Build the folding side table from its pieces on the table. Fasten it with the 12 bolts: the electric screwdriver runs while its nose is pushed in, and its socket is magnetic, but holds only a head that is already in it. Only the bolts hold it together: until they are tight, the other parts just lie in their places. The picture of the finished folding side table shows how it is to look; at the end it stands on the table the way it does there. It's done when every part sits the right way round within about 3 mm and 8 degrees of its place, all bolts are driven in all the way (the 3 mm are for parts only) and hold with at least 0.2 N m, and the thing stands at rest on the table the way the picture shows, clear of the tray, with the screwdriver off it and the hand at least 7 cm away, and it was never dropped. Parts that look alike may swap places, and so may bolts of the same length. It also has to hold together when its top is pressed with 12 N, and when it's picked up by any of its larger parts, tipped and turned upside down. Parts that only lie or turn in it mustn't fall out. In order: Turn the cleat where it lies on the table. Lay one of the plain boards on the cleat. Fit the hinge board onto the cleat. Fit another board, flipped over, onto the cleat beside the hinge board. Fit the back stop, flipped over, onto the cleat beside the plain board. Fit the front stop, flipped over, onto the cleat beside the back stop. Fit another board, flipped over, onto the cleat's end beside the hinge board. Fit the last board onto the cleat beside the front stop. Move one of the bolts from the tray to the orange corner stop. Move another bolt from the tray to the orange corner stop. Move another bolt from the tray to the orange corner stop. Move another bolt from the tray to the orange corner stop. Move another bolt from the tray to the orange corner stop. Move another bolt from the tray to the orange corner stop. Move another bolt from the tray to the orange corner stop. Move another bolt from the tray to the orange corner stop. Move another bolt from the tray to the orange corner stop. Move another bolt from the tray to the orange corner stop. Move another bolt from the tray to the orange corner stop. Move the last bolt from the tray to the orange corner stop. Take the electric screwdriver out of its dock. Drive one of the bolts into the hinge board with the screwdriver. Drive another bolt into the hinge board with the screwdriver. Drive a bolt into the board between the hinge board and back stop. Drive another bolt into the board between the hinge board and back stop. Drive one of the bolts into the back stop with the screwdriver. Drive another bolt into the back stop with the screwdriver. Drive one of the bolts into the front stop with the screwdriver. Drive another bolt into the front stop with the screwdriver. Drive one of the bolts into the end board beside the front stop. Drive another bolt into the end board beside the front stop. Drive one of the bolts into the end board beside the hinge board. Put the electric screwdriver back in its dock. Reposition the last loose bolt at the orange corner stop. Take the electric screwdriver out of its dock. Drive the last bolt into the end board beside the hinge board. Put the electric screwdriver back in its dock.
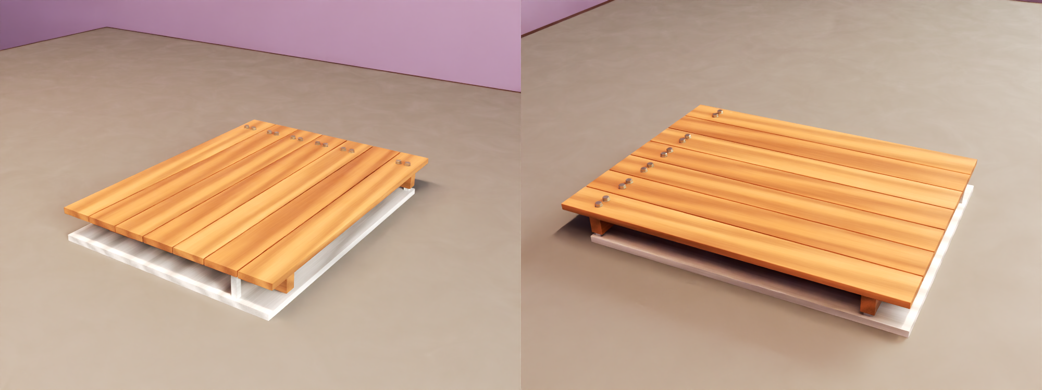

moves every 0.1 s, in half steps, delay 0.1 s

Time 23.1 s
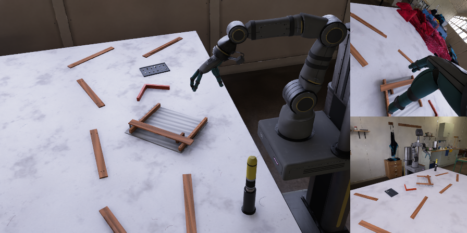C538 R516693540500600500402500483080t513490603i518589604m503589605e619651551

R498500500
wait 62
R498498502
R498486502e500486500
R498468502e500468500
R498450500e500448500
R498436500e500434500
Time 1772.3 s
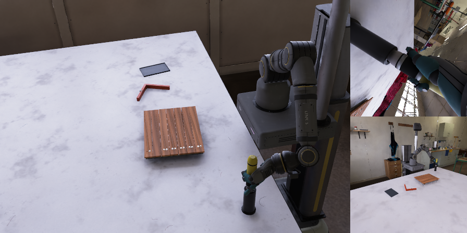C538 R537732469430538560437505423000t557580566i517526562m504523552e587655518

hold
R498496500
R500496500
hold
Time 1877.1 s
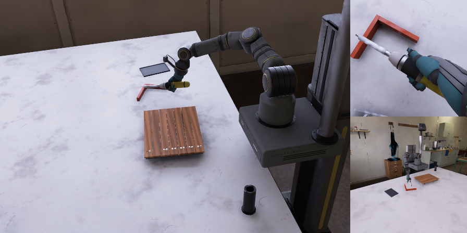C538 R474757630448563442516574566000t553581566i517531571m505524558e566684609

R500498500
hold
hold
hold
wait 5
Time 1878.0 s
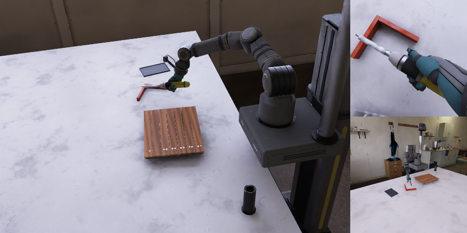C538 R474757630448563442516574566000t553581566i517531571m505524558e566684609

hold
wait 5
R500492498
R498486496502496498500
R495474488506488496500
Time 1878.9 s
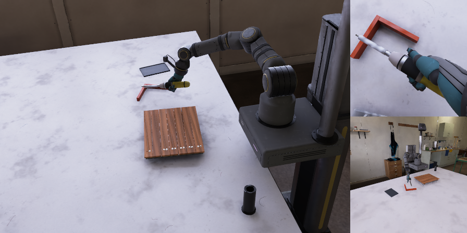C538 R474757630448563442516574566000t553581566i517531571m505524558e566684609

R488466477510476493500
R484460465513464489500
R477462455515456487500
R475466450517450485500
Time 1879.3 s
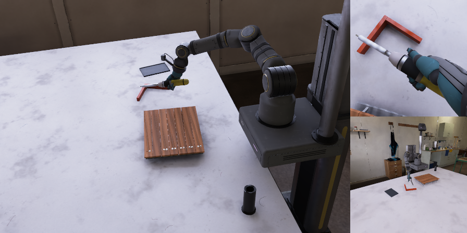C538 R474753627455566440511571570000t553581566i517531571m505524558e564681608

R472474448519446485500
R472478446521444485500e452494479
R470482446521442485500
R470482444521442485500
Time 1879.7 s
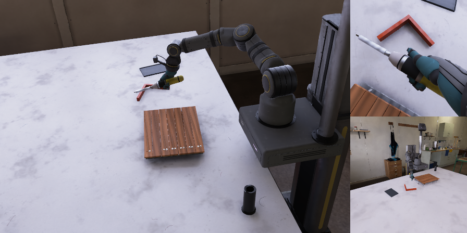C538 R470749619478575437496564577000t553581566i517531571m505524558e557679605

R470480442521442485500
R470476438521442487500
R470472436523440486500i500499492
R468470436523440486500
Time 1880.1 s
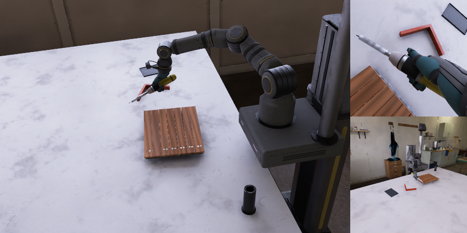C538 R467747611503582443476556579000t553581566i517531571m505524558e549678600

R467470434523438486500
R467470432523438486500
R467470430523436486500i501499492e455492459
R467470428525436488500
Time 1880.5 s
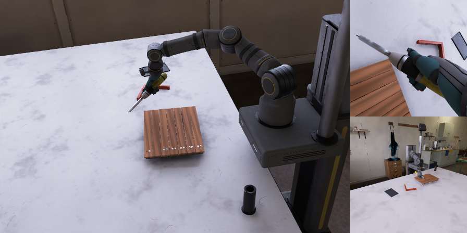C538 R463743601526587458455549574000t553581566i517531571m505524558e542675594

R467472426525436488500
R467472424527434488500
R464472420527434488500i500499492
R466470418527434488500
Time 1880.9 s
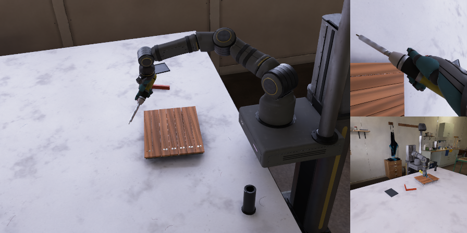C538 R457738590544589485432544559000t554581566i518531571m505524558e533673585

R468472418527434488500
R470472420527434490500e468494448
R470472420527434490500
R470470420528436492500
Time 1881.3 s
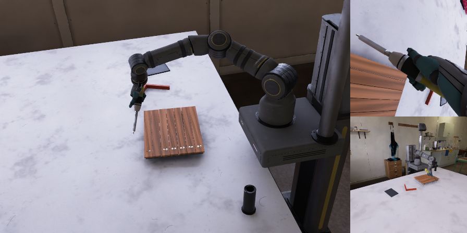C538 R453734578550585515417541538000t554581566i518531571m505524558e528672577

R470468418528436492500
R470468416528436492500
R470470414530436494500
R472472414530438494500
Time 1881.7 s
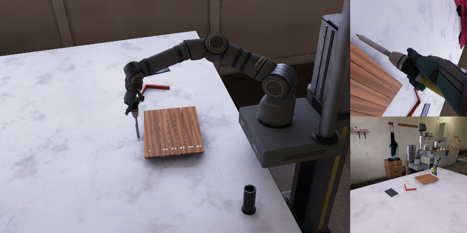C538 R449730568545580541411542517000t554581566i518531571m505524558e525671570

R474476418528440496500
R481488431522450497500e488500465
R486500449516464497500
R492510468510478497500
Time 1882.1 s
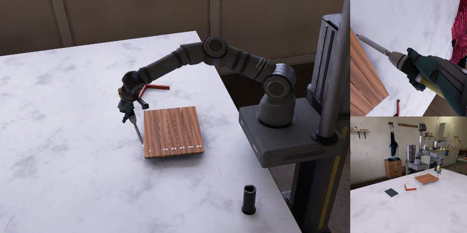C538 R444726556530570564410543495000t554581566i518530571m505524558e523669562

R497512484m500503492
hold
R500504498
hold
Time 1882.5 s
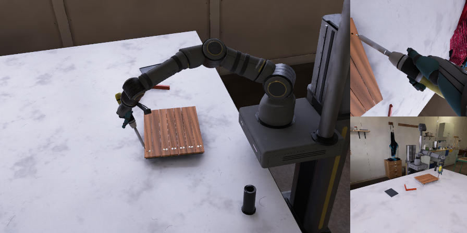C538 R443728553525567570412545488000t554581566i518530571m505524558e522671560

Rm500503492
hold
hold
hold
Ri500499492
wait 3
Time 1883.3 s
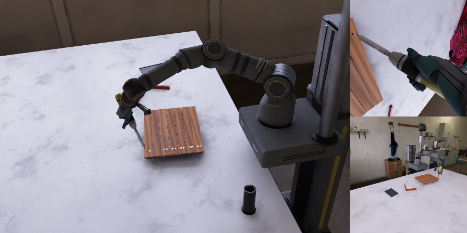C538 R443728553525567570412545488000t554581566i517530570m505524558e522671560

hold
Re503484492
R502498500e506470478
Re510460463
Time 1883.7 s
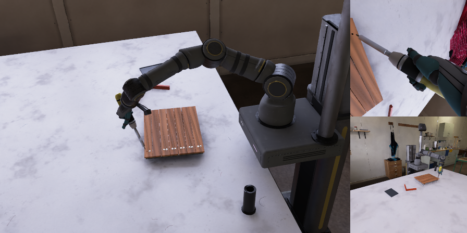C538 R443728553525567570412545488000t554581566i517530570m505524558e522669559

Rm500503492e513458455
Re513462451
Re513466449
Re512470447
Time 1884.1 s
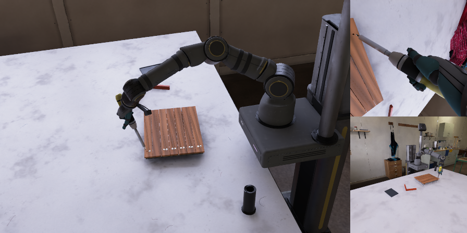C538 R443729552525566571412545488000t554581566i517530570m505524557e524664552

Re512474447
Re510480447
Rm500503492e510484447
hold
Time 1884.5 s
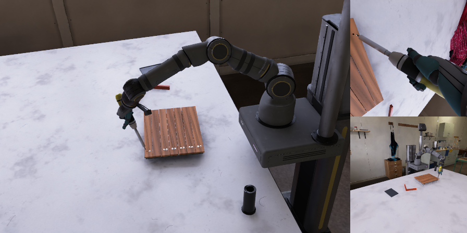C538 R443729553525567570412545488000t554581566i517530570m505524557e525661546

hold
hold
hold
hold
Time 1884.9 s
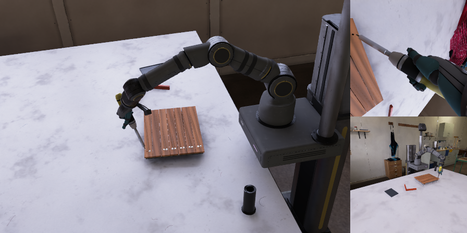C538 R443728553525567570411545488000t554581566i517530570m505524557e526660541

hold
hold
hold
hold
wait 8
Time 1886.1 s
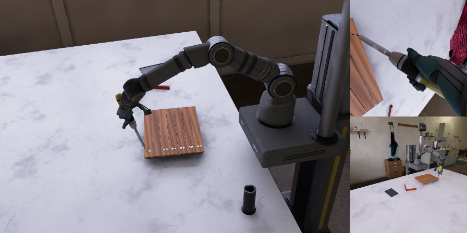C538 R443728553525567570411545488000t554581566i517530570m505524557e526660541

hold
hold
hold
hold
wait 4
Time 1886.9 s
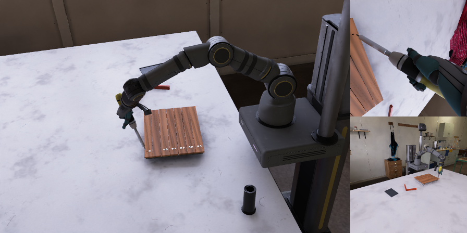C538 R443728553525567570411545488000t554581566i517530570m505524557e526660541

hold
hold
hold
hold
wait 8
